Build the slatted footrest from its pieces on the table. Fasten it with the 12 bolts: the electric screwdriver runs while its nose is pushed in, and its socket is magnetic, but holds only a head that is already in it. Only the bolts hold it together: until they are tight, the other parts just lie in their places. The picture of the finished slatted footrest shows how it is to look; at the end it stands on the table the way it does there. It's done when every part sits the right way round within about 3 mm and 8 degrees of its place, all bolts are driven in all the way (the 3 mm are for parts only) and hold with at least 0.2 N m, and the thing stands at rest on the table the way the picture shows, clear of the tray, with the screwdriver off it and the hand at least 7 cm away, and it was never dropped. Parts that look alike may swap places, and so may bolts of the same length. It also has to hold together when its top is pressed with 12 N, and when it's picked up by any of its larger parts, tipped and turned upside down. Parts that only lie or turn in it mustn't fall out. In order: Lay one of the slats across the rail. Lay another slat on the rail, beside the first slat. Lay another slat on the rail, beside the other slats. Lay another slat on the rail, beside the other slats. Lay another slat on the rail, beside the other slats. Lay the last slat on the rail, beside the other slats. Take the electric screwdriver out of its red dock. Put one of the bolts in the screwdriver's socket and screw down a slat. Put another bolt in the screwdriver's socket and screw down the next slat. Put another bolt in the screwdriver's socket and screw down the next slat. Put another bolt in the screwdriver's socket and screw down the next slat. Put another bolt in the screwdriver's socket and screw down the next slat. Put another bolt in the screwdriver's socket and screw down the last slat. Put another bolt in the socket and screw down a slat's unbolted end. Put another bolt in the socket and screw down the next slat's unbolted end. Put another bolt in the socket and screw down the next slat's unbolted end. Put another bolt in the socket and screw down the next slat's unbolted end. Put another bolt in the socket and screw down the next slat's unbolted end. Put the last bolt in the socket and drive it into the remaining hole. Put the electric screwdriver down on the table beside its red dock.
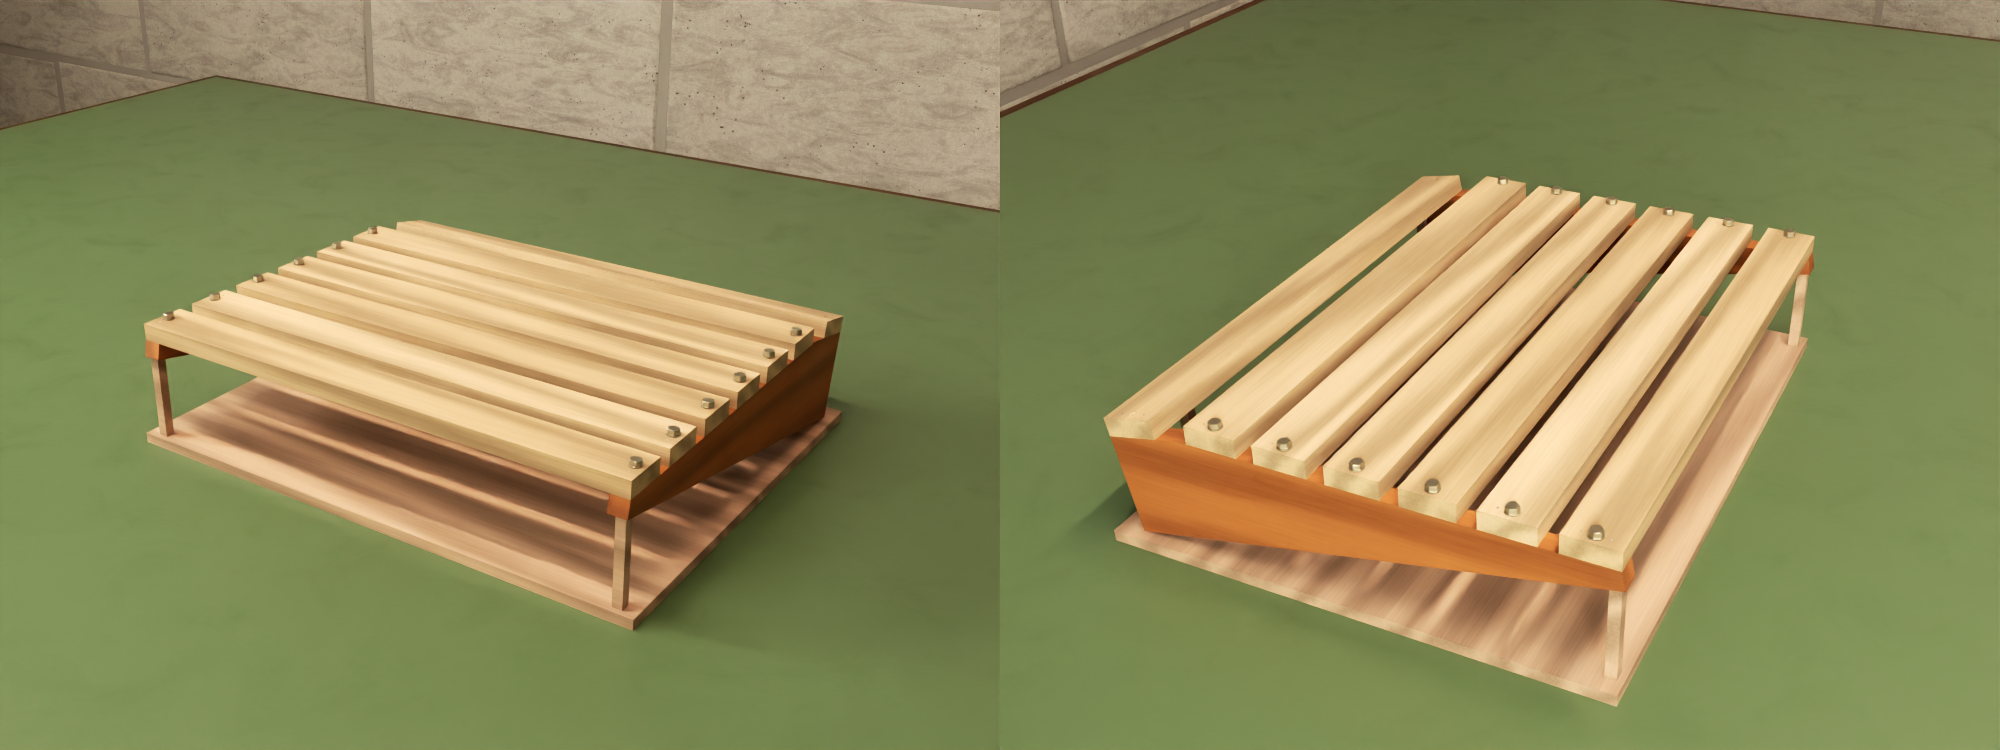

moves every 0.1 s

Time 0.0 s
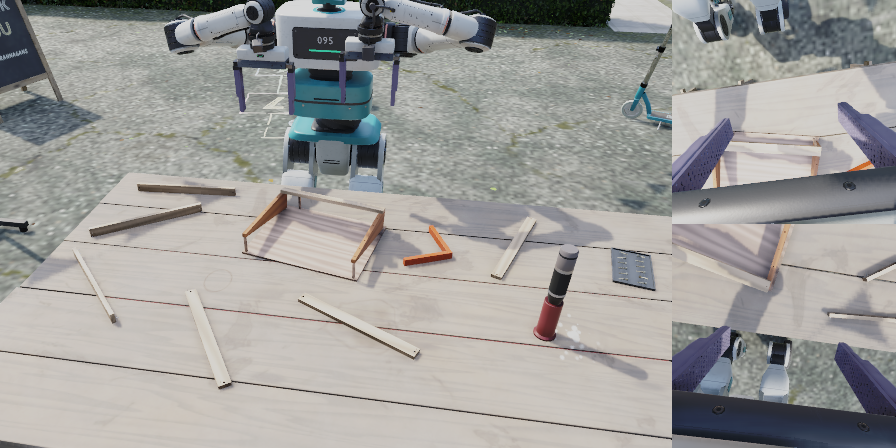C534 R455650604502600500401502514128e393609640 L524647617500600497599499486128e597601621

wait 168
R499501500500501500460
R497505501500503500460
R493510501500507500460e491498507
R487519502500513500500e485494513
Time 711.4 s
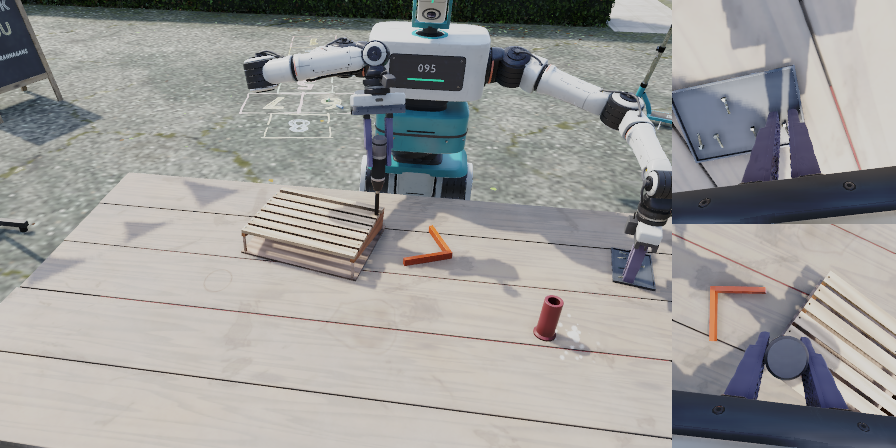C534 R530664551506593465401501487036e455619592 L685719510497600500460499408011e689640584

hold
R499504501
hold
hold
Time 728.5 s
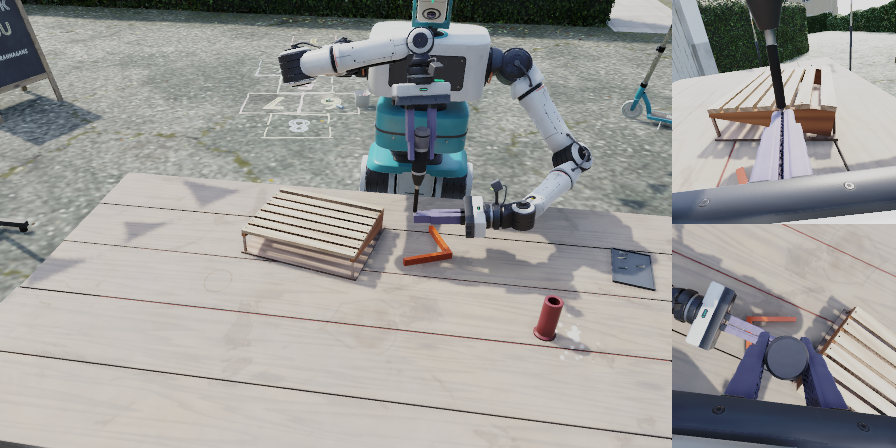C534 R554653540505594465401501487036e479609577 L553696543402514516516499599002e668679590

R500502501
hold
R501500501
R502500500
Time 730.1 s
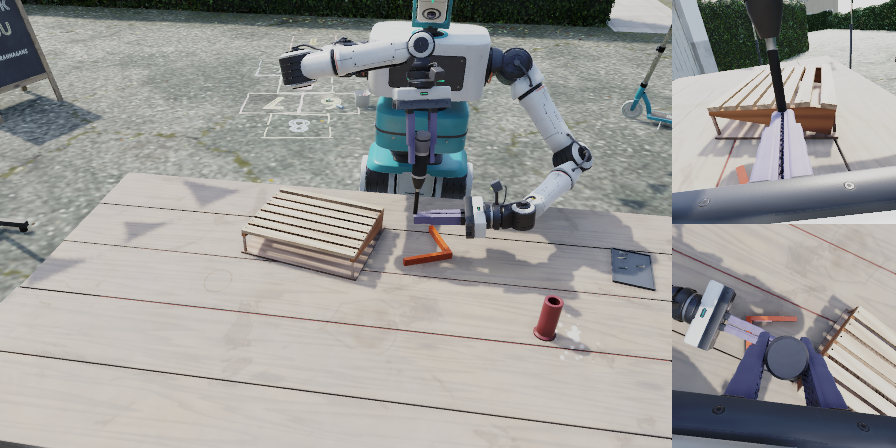C534 R555655540505594466401501487036e479610577 L553696543402515516515499599002e668679590

R499498501
R499497501
R500498500
hold
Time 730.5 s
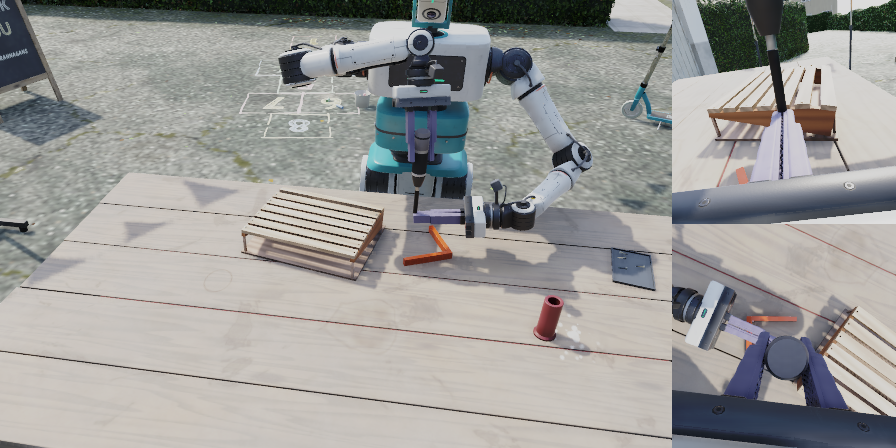C534 R554654540505594466401501487036e479610577 L553696543402514516516499599001e668679590

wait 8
L500500500500500500514
L500500500500500500509
hold
hold
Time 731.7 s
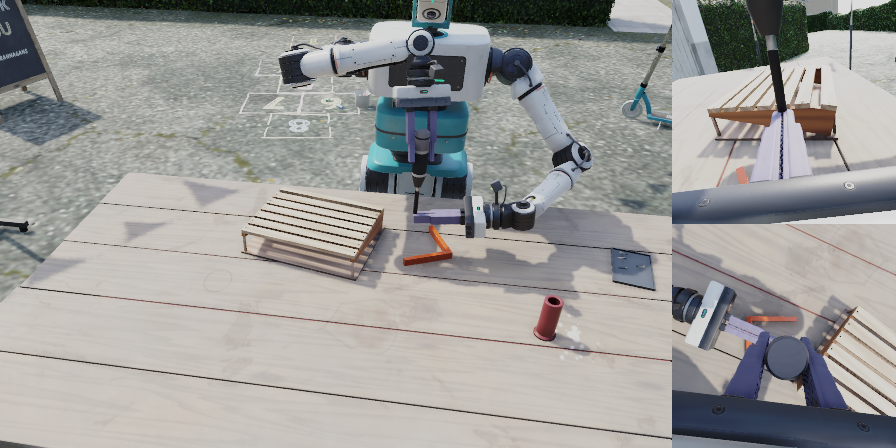C534 R554654540505594466401501487036e479610577 L553696543402514516516499599009e668679590

hold
hold
R500497500 L502500500
R500493500 L507500499
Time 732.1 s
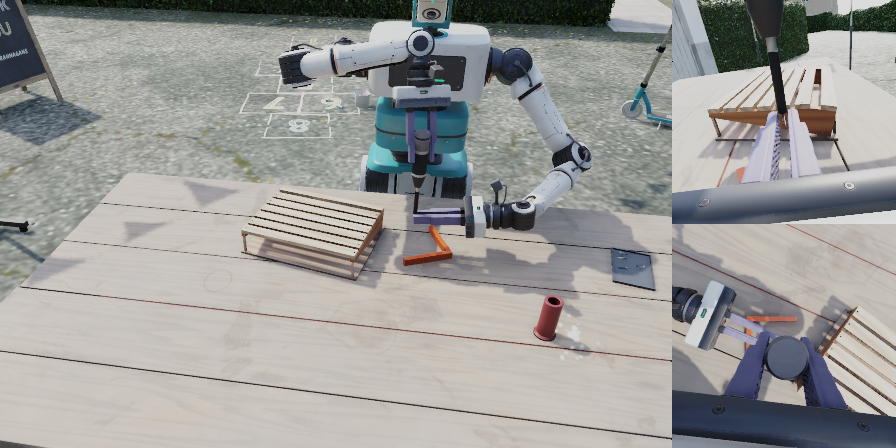C534 R554654540506594466401501487036e479610577 L553696543402514516516499599011e668679590

R497488500500501500500 L515499498
R491482501500502500500 L524499497503499498500
R481483502500505500500 L533500496508497494500
R468493502500509500500e477487515 L540502493515494488500
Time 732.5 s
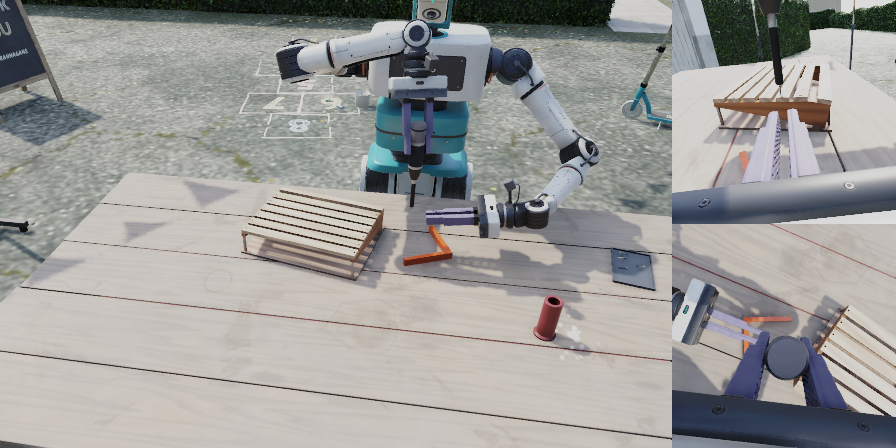C534 R550648540504594465400501491036e477607579 L563696542403517514513493599010e674675592

R458503503500511500500 L545504492520492483500
R455505504500512500500e467499520 L548505492522491481500
R458507505500512500500 L549506493522491481500
R469511503500509501500 L549505492522490482500
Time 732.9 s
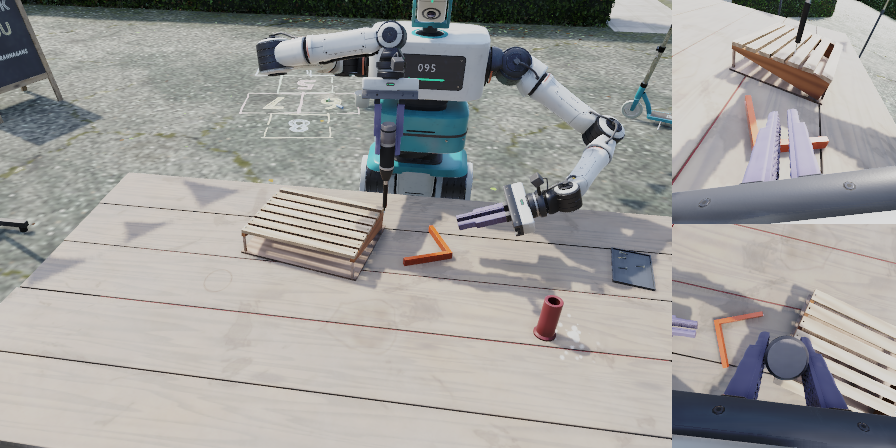C534 R532651541499594465400502508036e463606587 L584698538409539510494461592010e687659594

R480515502501506501500 L548505492522488482500
R491513501 L548506493521487483500
R498508501 L548506493520485483500
R500503501 L548506493519483484500
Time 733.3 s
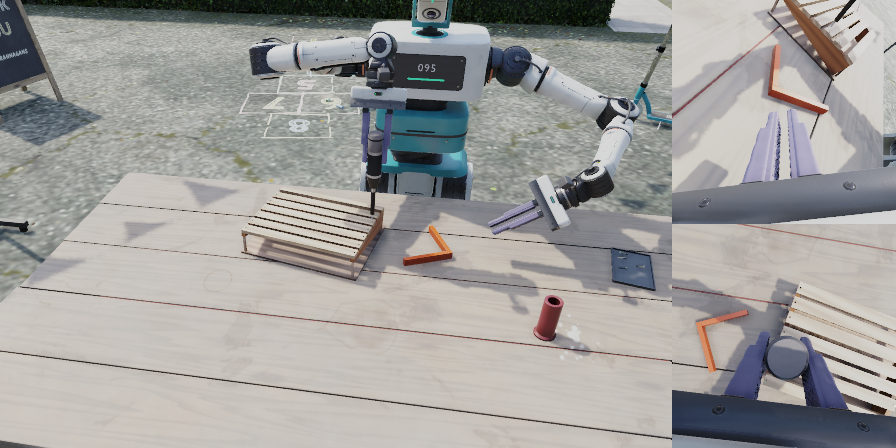C534 R526657542496594466401501513036e459609589 L605700535419559508464440571010e694647597

L547505493518482484500
L546504493518481484500
L544503493517480485500
L544504493516478485500
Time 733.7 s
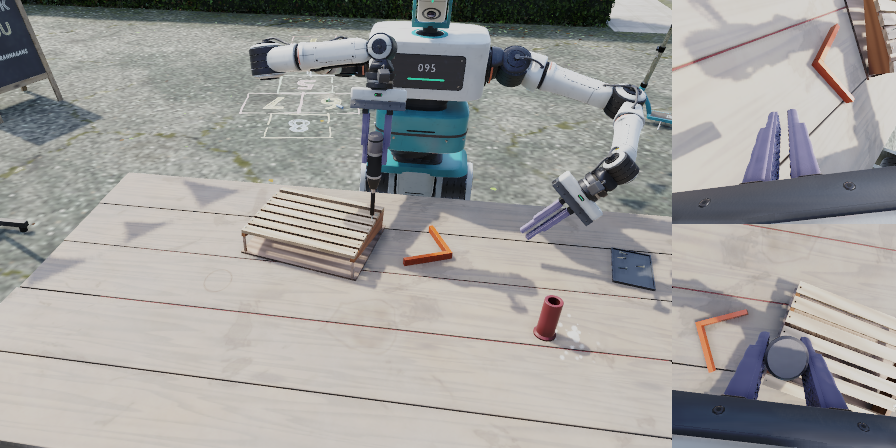C534 R526657542496594466401501513036e459610589 L625702532433574505433437539010e697640600

L544504493514477485500
L543504494513477486500
L542504494513476487500
L542503493512475487500
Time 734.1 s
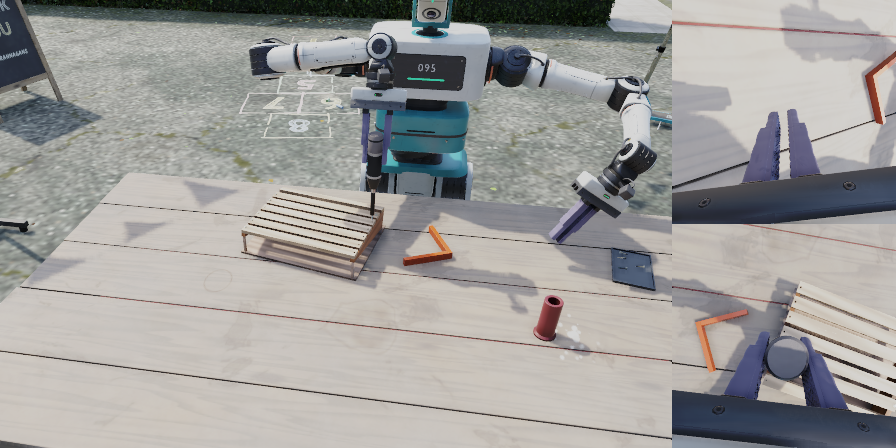C534 R526657542496594466401501513036e459610589 L642704530447585501415447504010e699636602

L541502494511474488500
L541502494510474488500
L541503494509474488500
L540503494508473488500
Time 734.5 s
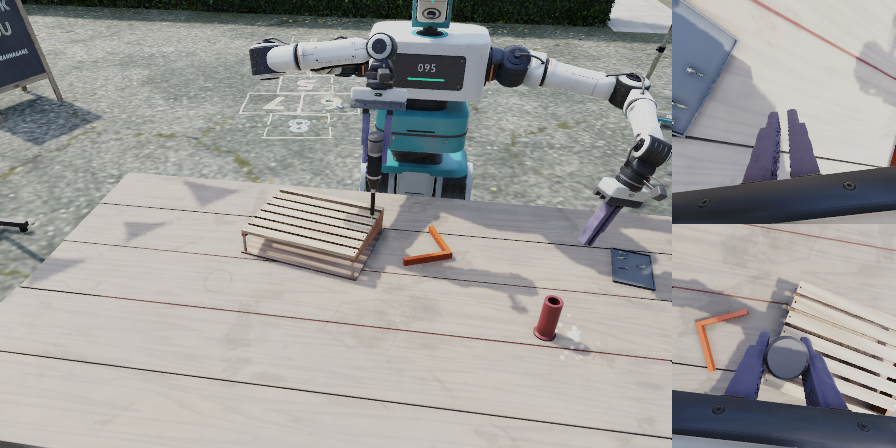C534 R526657542496594466401501513036e459610589 L660705527463593498414465463010e700634603

L540502494507472489500
L540502494506472489500
L540502495506472489500
L540502496506472489500
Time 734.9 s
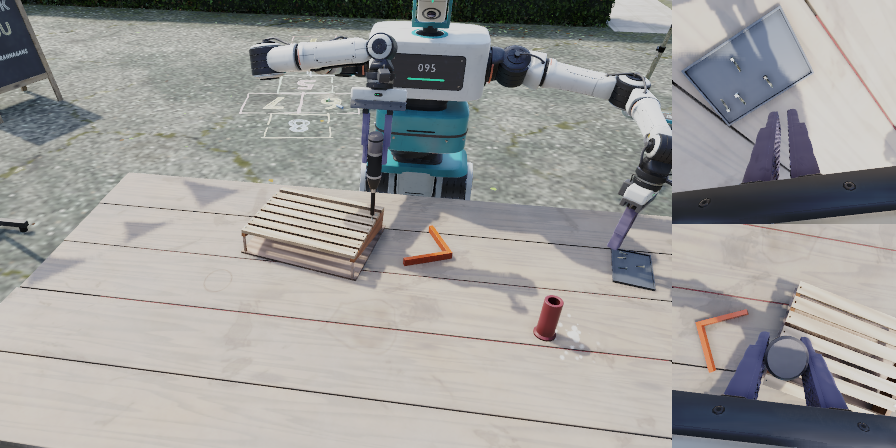C534 R526657542496594466401501513036e459610589 L680705525482598496437486423010e699634602

L538505497505474489500
L531511497504478491500
L522515498503484493500
L511515499502492496500
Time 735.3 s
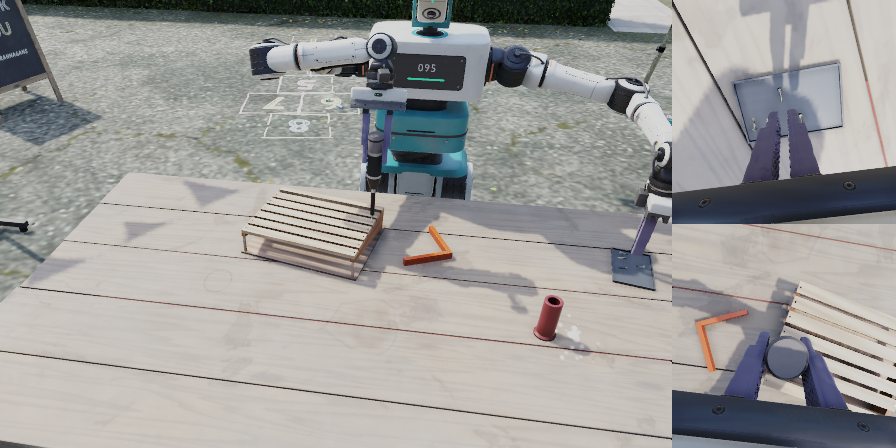C534 R526657542496594466401501513036e459610589 L693710524496600500465498406010e698636599

L504511499
L500506500
hold
hold
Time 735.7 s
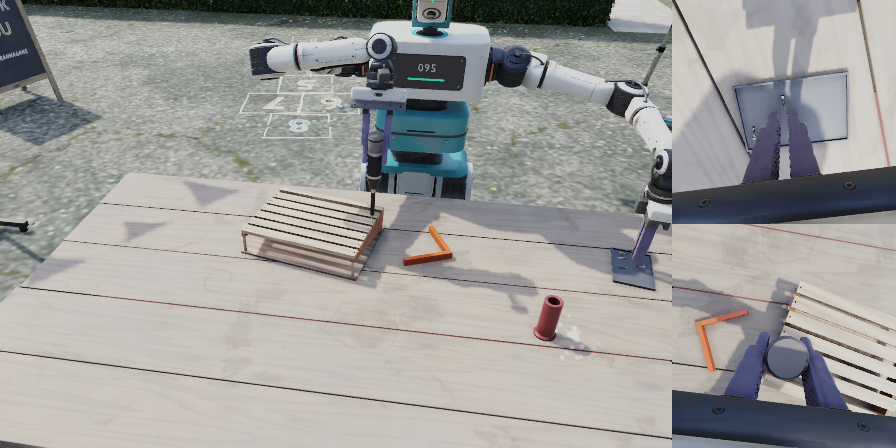C534 R526657542496594466401501513036e459610589 L694713524497600500467499406010e697637598

hold
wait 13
R501499500
R501501501
R501502502
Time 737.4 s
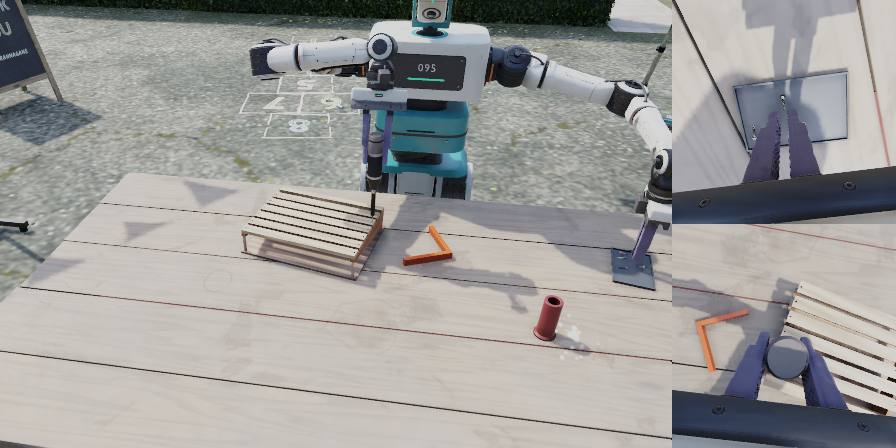C534 R526658542496594466401501513036e459610589 L694713524497600500467499406010e697637598

R501502503
R501502502
R500502500
R500502500
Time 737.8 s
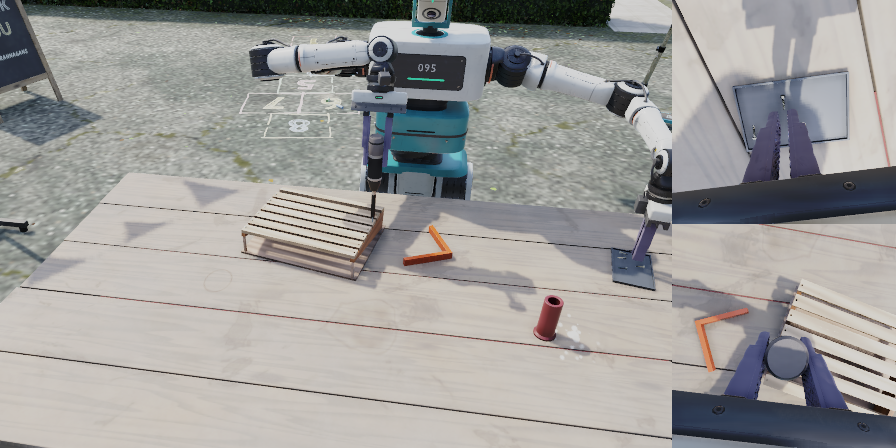C534 R526659542496594466401501513036e459610589 L694713524497600500467499406010e697637598

R501500501
R501500502
R499500501
R498500500
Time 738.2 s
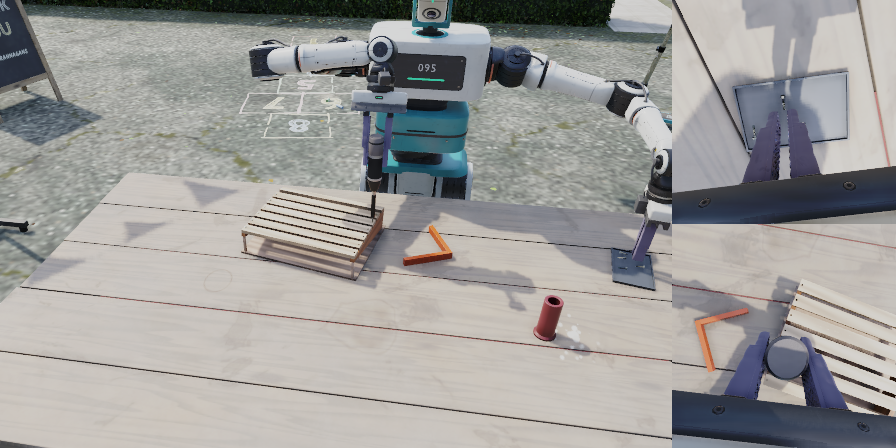C534 R526659543496594465401501513036e459610589 L694713524497600500467499406010e697637598

R500500500
R502500501
R500501501
R498501501
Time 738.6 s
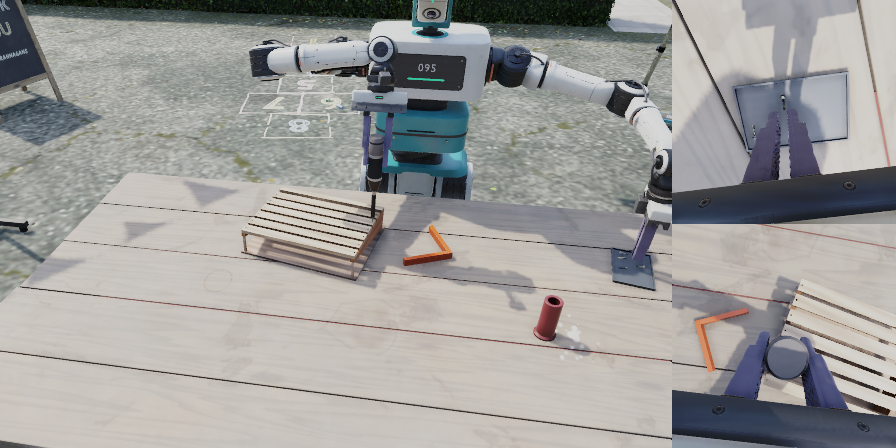C534 R526659543496594465401501513036e459610589 L694713524497600500467499406010e697637598

R500501499
hold
R501501501
R500501503
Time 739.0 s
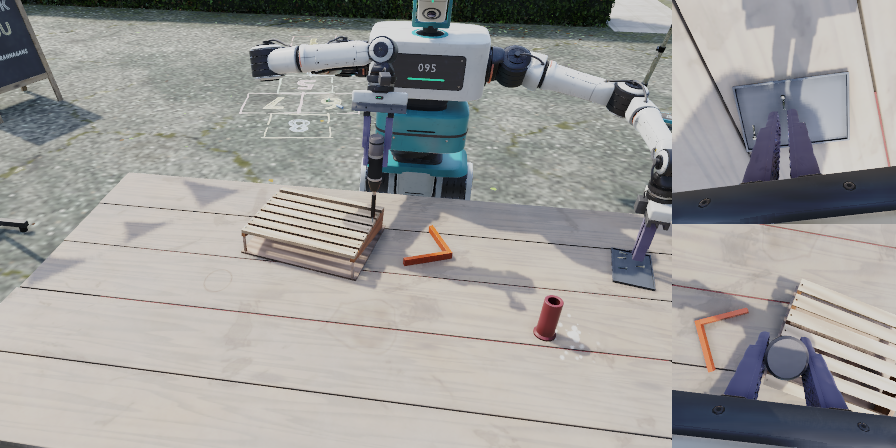C534 R527659543496594465401501513036e459610589 L694713524497600500467499406010e697637598

R499502501
R500503499
R500499500500500500500
R500498500500500500500
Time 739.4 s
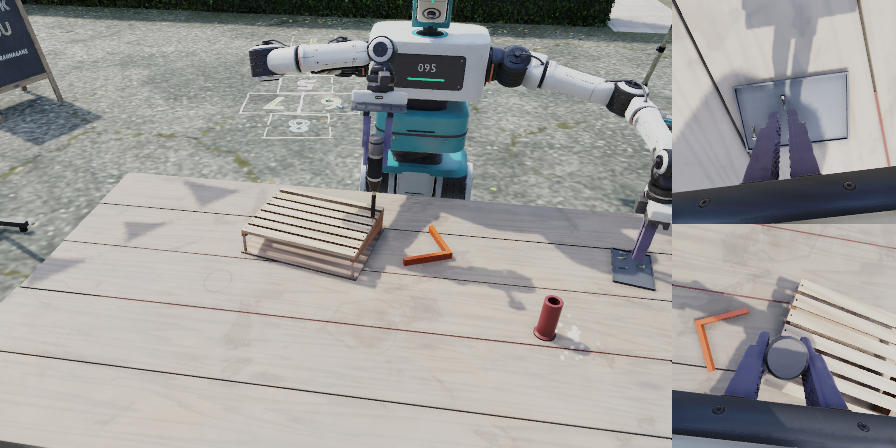C534 R527659543496594465401501513036e459611589 L694713524497600500467499406010e697637598

hold
hold
hold
hold
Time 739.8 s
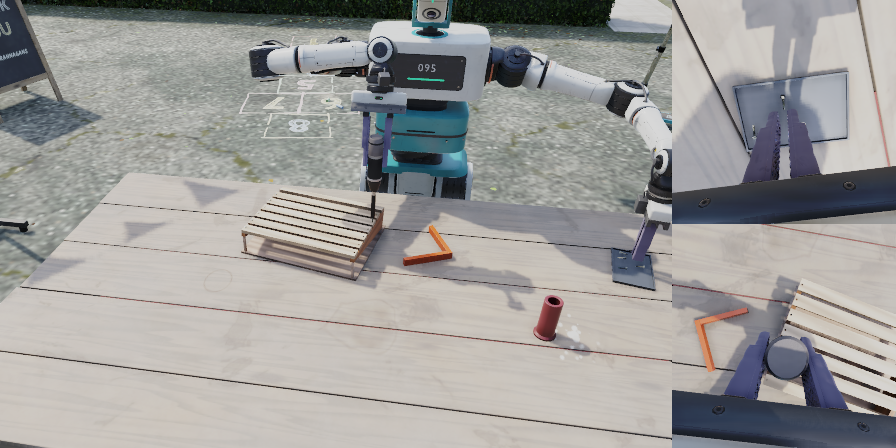C534 R526659543496594465401501513036e459611589 L694713524497600500467499406010e697637598

hold
hold
hold
hold
R500497500
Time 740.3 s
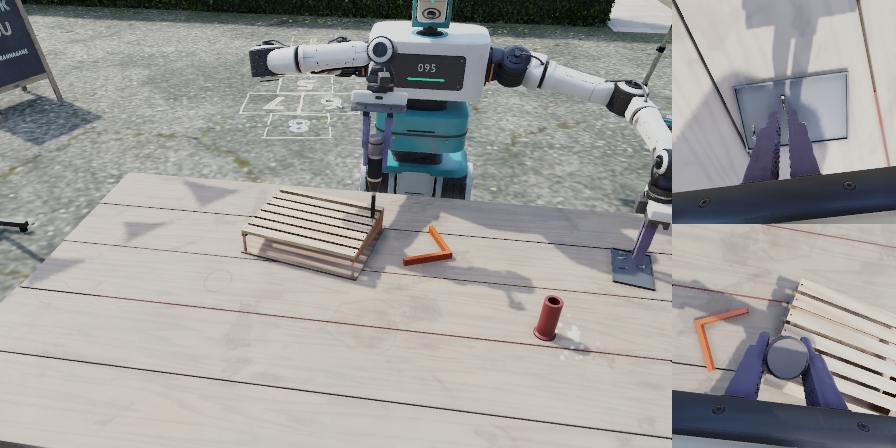C534 R526659543496594465401501513036e459611589 L694713524497600500467499406010e697637598

hold
R500497501
R501499501
R501500500
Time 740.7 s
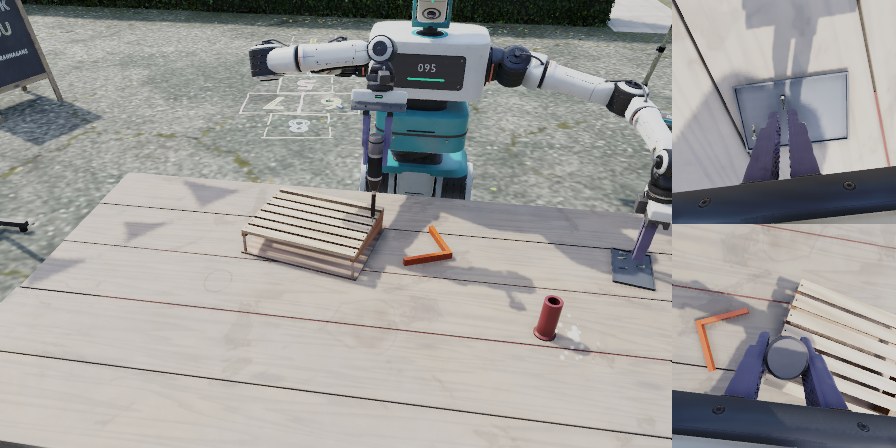C534 R526658543496594465401501513036e459610589 L694713524497600500467499406010e697637598

R500501501
R499500502
R499500501
R500500498
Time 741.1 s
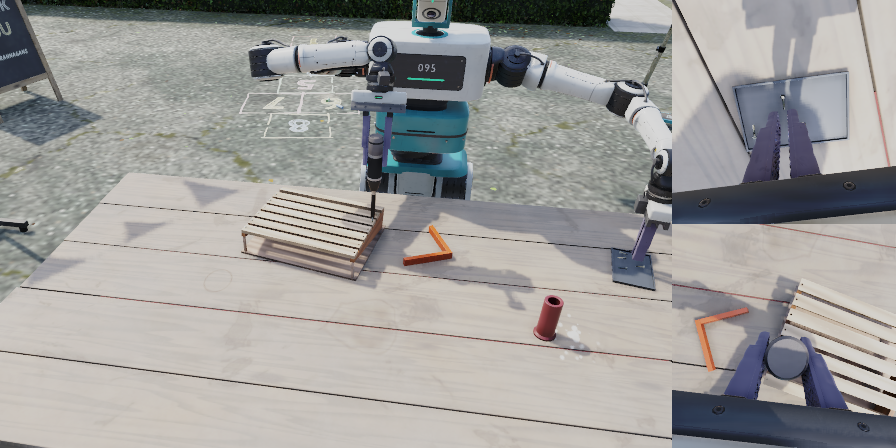C534 R526659543496594465401501513036e459611589 L694713524497600500467499406010e697637598

R501499499
R501499502
R499498501
R498499499
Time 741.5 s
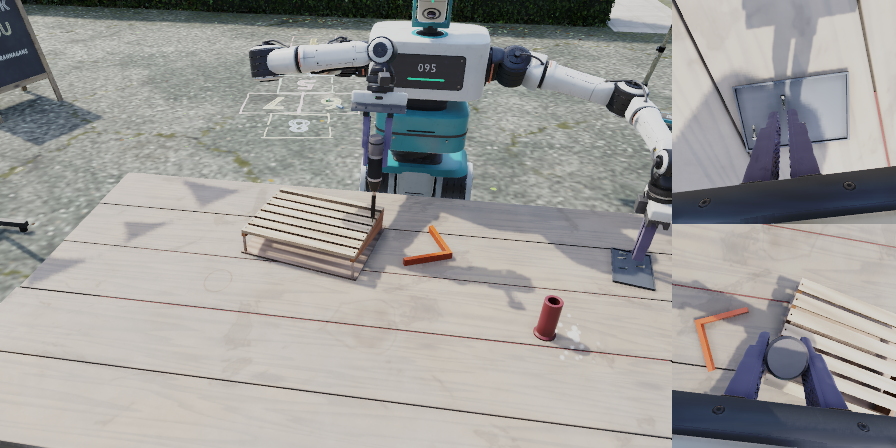C534 R526659543496594465401501513036e459611589 L694713524497600500467499406010e697637598

R500499499
R502499501
R501499502
R498499501
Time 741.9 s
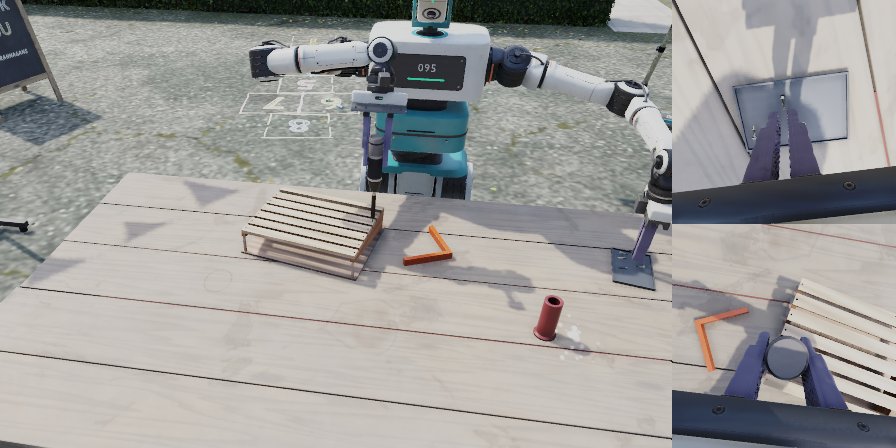C534 R527659543496594465401501513036e459611589 L694713524497600500467499406010e697637598

R498500500
R501500500
R501501500
R501502500
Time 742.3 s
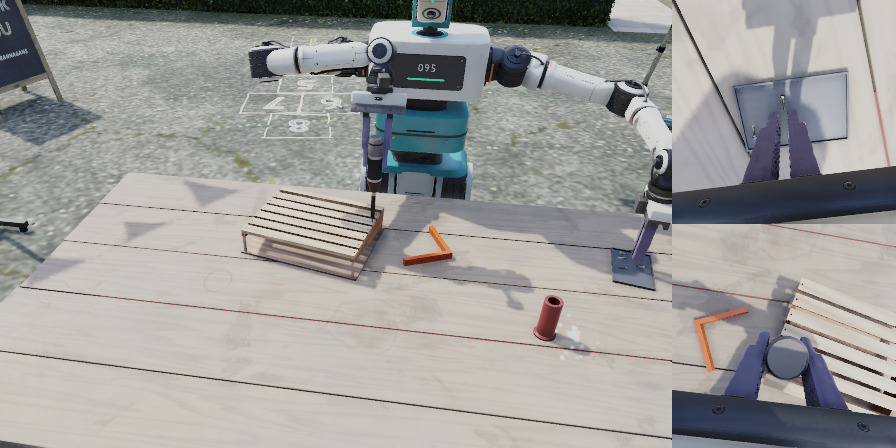C534 R526660543496594465401501513036e459611589 L694713524497600500467499406010e697637598

R500503500
R500504500
R500504500
R500504501
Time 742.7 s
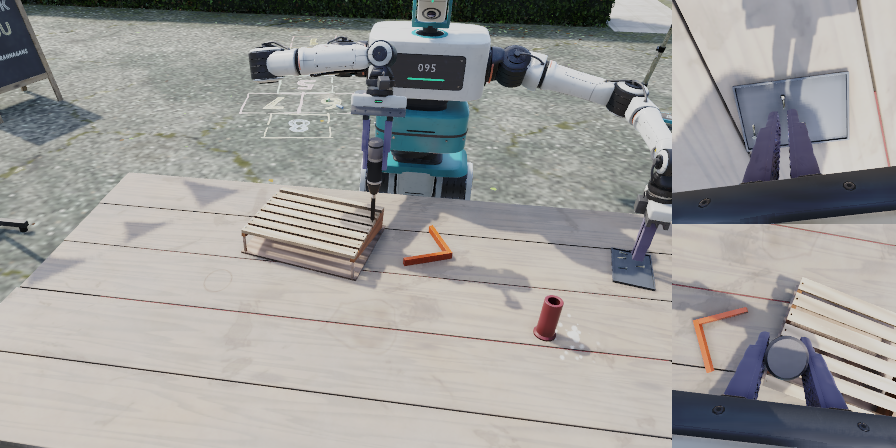C534 R526661543496594465401501513036e459612589 L694713524497600500467499406010e697637598

R500505501
R500498500
hold
hold
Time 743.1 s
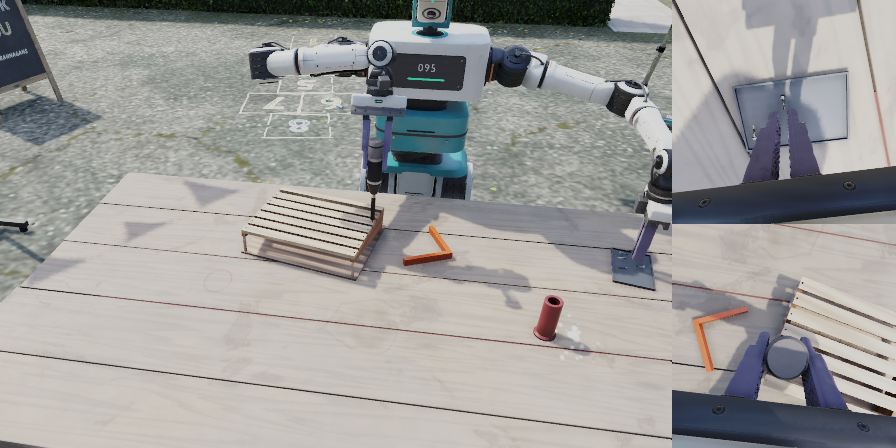C534 R526661543496594465401501513036e459612589 L694713524497600500467499406010e697637598

hold
hold
hold
hold
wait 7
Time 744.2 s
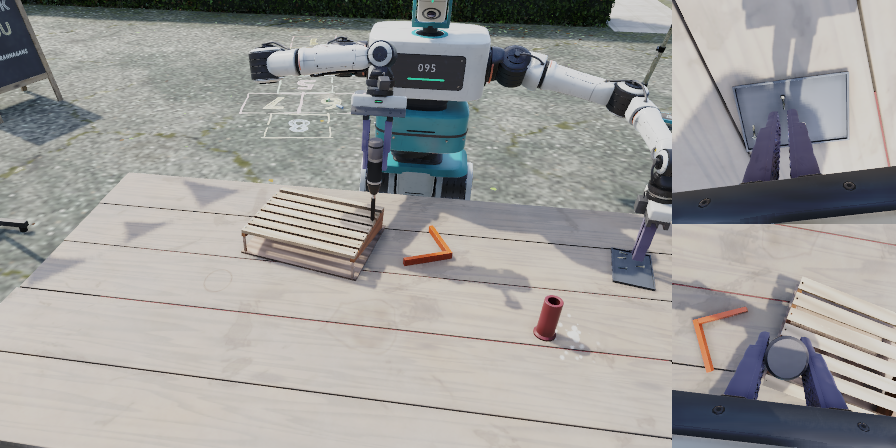C534 R526662543496594465401501513036e459612589 L694713524497600500467499406010e697637598

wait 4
R500499500
R500501499
R500503498
R501504499
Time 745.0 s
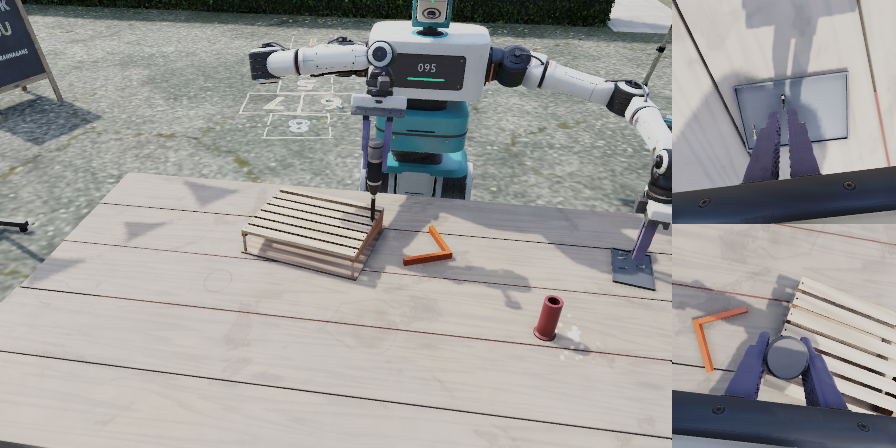C534 R526662543496594466401501513036e459612589 L694713524497600500467499406010e697637598

R502505501
R501504503
R499504503
R497504501
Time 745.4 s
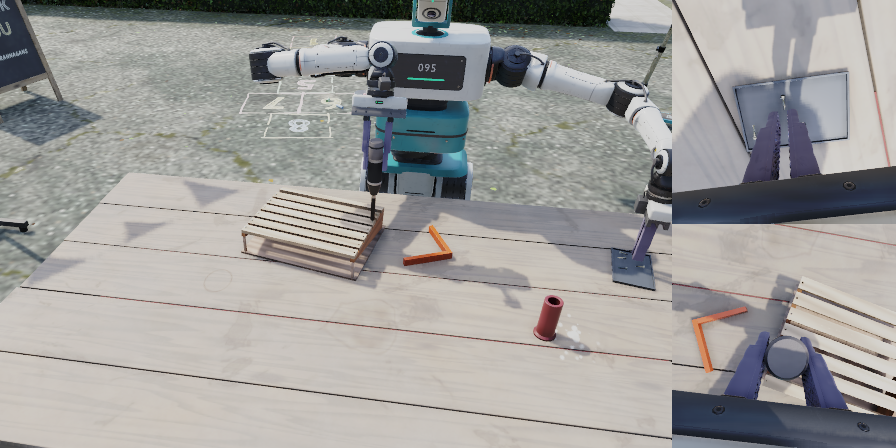C534 R526662543496593465401501513036e458612589 L694713524497600500467499406010e697637598

R497505498
R499505498
R501505499
R501504500
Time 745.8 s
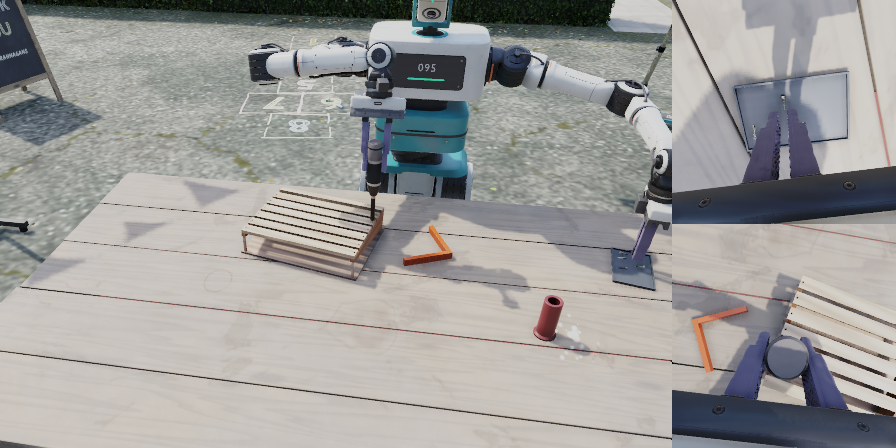C534 R526663543497594465401501513036e458613589 L694713524497600500467499406010e697637598

hold
R500504500
hold
Re500512497
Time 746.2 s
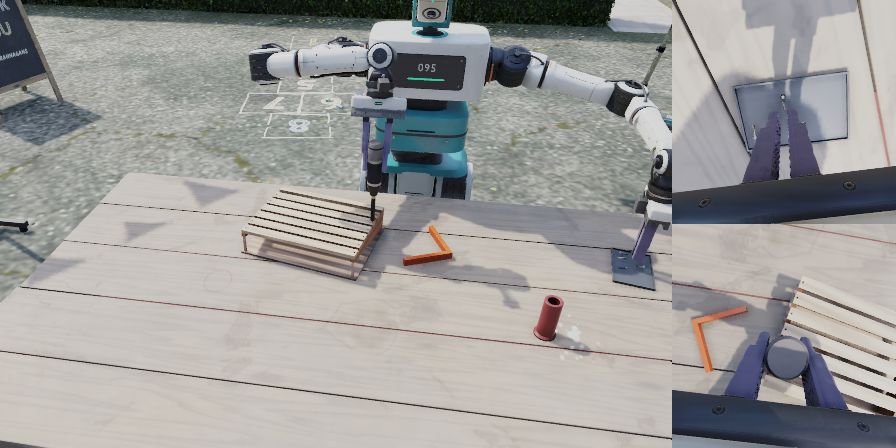C534 R526663543496594465401501513036e458613589 L694713524497600500467499406010e697637598

hold
R500505500 L500501500
R500505500 L501505499
L502508499500501500500
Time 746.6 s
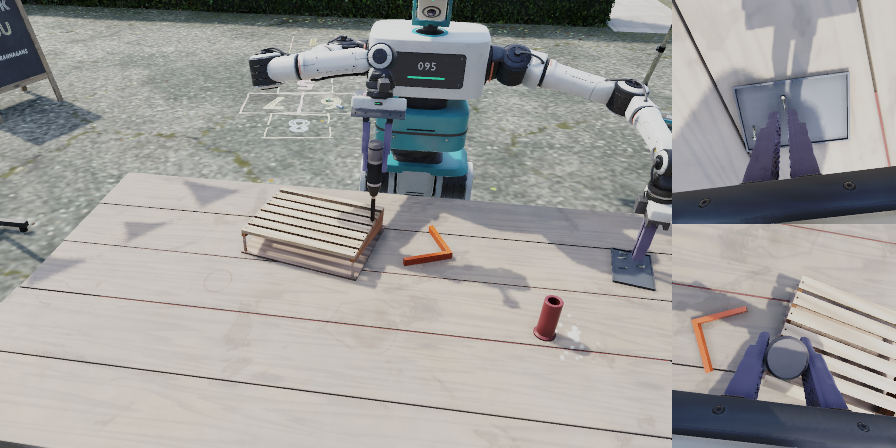C534 R526663543496594465401501513036e459615588 L694713524497600500467499406010e697637598

L503511498
R500505500 L503511498500501500500
L502509499
L501508499
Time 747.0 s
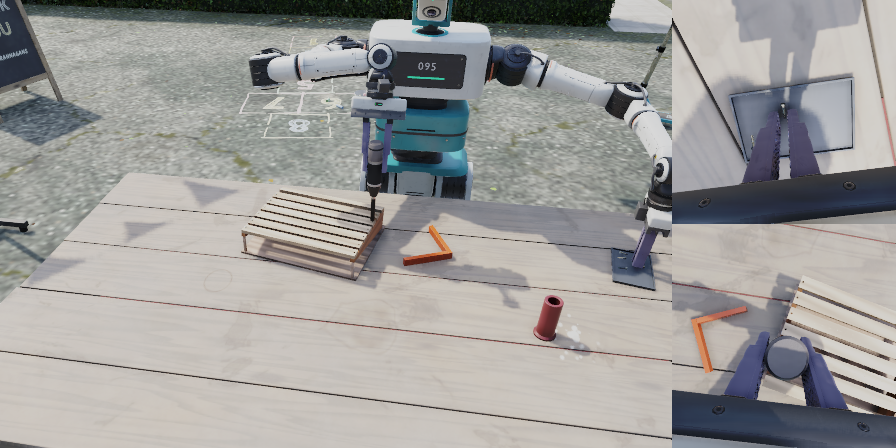C534 R526663543496594465401501513036e459615588 L696718523497600500465499406010e696638597

L500507499
L500505500
L500502500
R500505500
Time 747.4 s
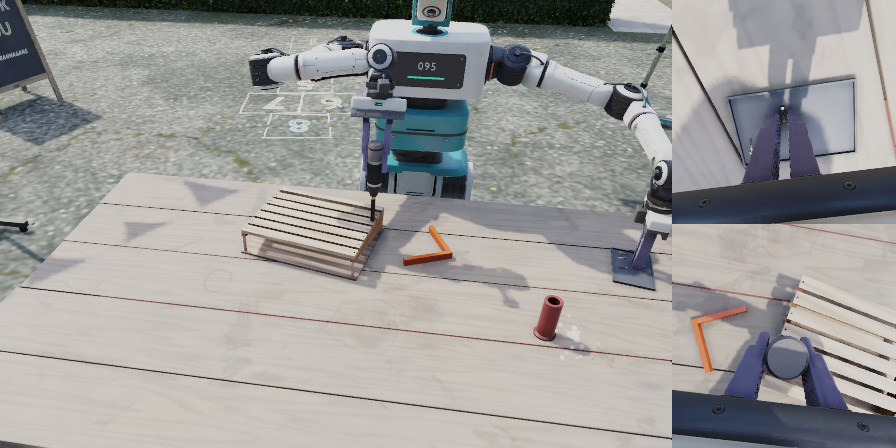C534 R526663543496594465401501513036e459616588 L696719523497600500465499406010e696639597

L500502500500500500490
hold
hold
hold
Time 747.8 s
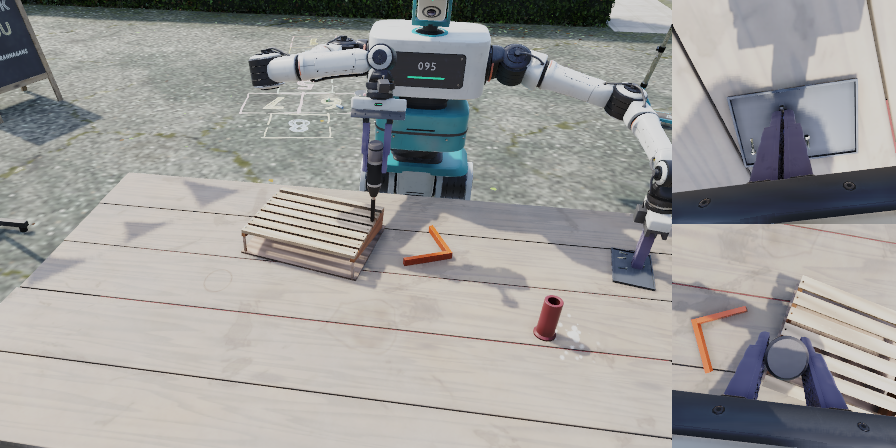C534 R526663543496594465401501513036e459616588 L696719523497600500465499406002e696639597

R500505499
hold
hold
hold
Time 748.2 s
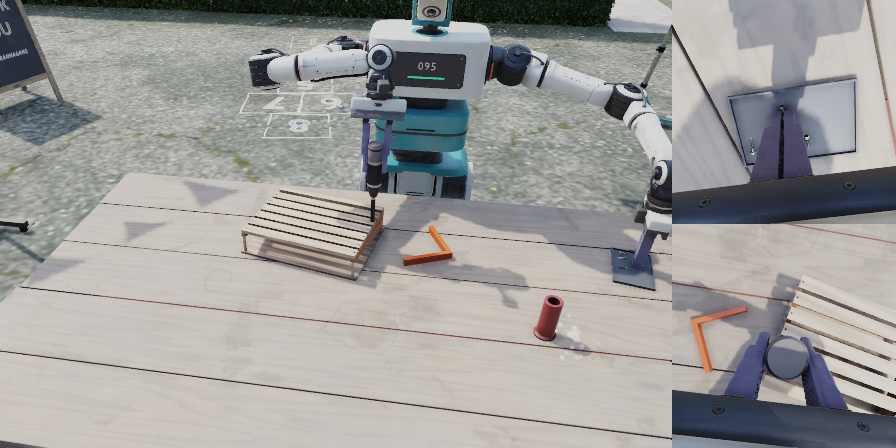C534 R526664543496594465401501513036e459616588 L696719523497600500465499406002e696639597

hold
hold
hold
L500501499
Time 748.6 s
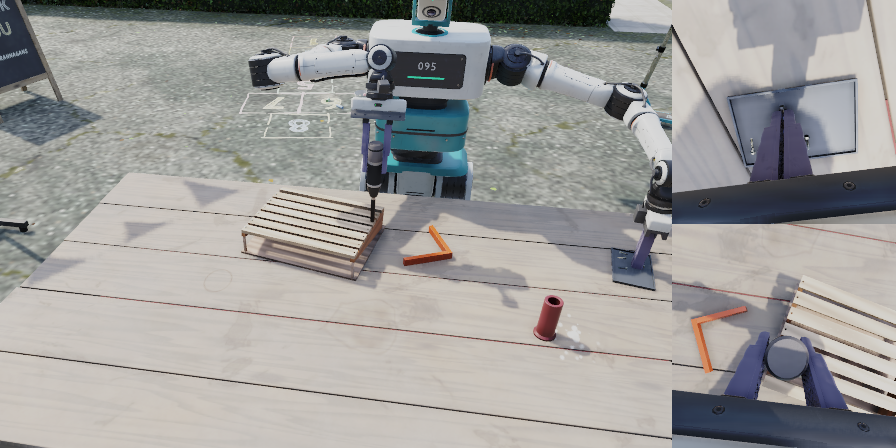C534 R526664543496594465401501513036e459616588 L696719523497600500465499406002e696639597

L500496499
L499489499
L495478500499503501500
L488471501499508503500
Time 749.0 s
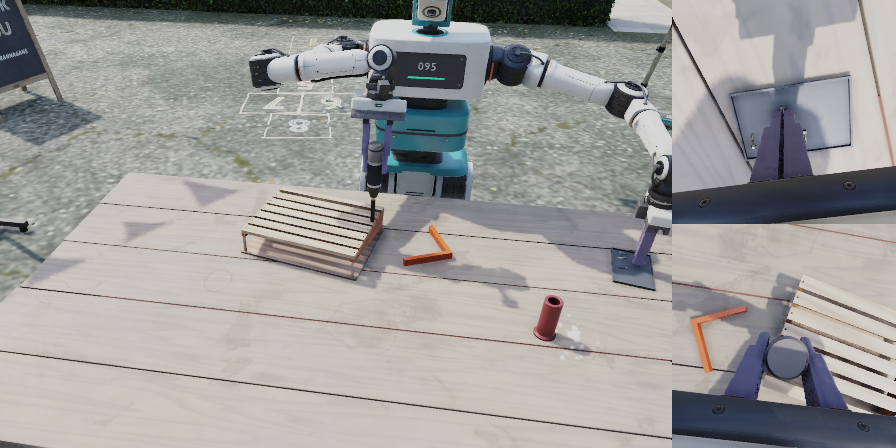C534 R526664543496594465401501513036e459616588 L695715523497600499464498407002e697637598

R500504500 L475477502497516506500
L463487504495524510500
R500505500 L457494505494528512500
L455497505494529513500
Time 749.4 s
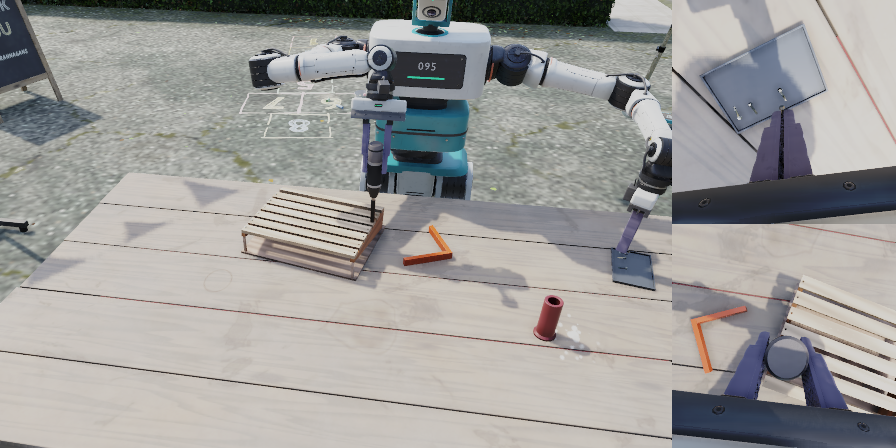C534 R526664543496594465401501513036e459616588 L683708524486599496441488420002e699634602

L454499505494529513500
L455498506494528512500
R500505500 L455498507493528512500
L454498507491528513500
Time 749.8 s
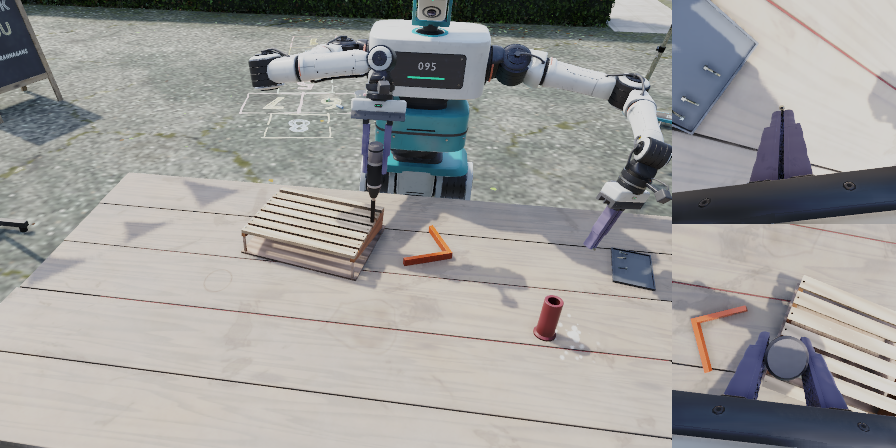C534 R526664543497594465401501512036e458616588 L663707526467594497417469454002e699634603

L453497507490528513500
L453496507489527513500
R500505500 L453496507488526514500
R500506500 L453496507487525514500
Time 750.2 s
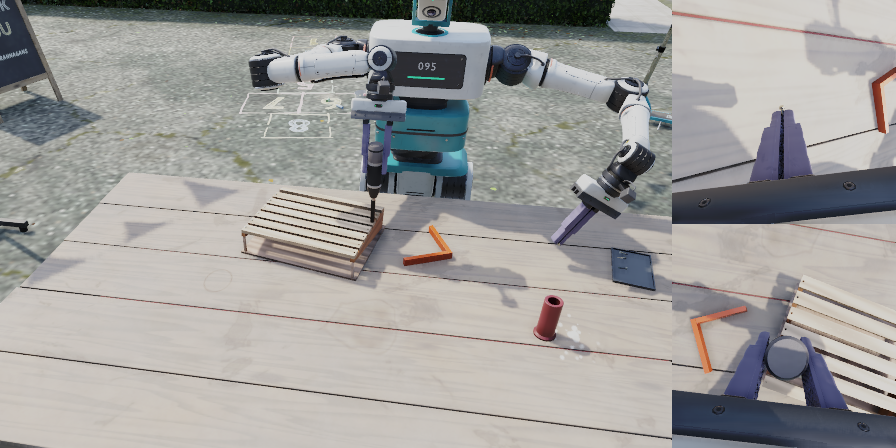C534 R526664543496594465401501513036e459616588 L640705530446584501416446502002e699637602

L452496507486524515500
L451496508485524515500
L450495508483522516500
L449495507482521516500
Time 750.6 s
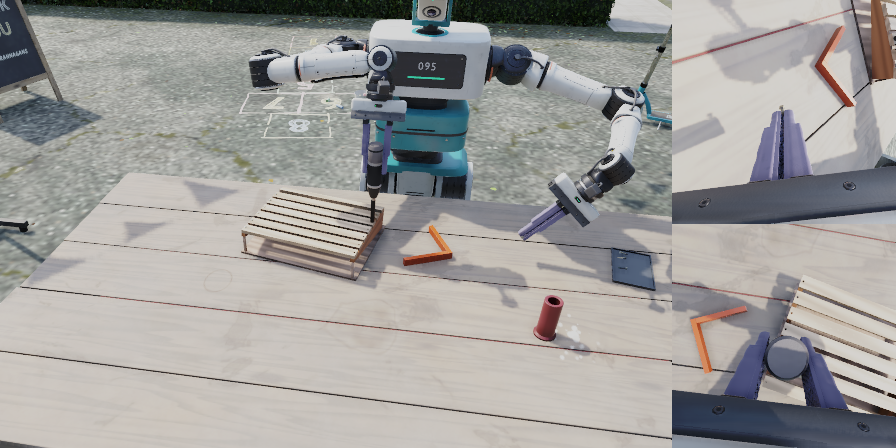C534 R526664543496594465401501513036e459616588 L619703533430571505437435543002e696643599

L448495507481519516500
L448496507480518517500
R500505500 L448495508479516517500e489523493
L447495508478515517500
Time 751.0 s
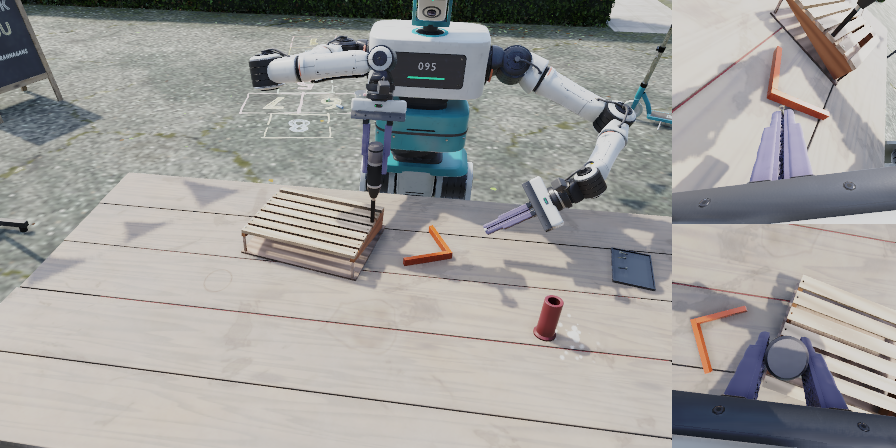C534 R526664543496594465401501513036e459616588 L596701536416554507469442575002e692653596

L446494508477514518500
L447494508477513518500
L448494508477511518500
L449494508477510518500
